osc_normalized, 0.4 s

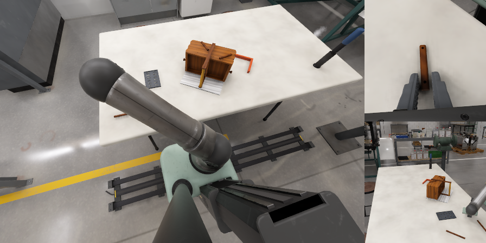R 410 194 17, -39 -63 -67, -86 52 1, 18. Base. Camera -11 134 629, 39 -11 -91, -28 -96 0

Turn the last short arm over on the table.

[0.000, 0.000, 0.000, 0.000, 0.000, 0.000, 0.78, 0.000, 0.000, 0.000]
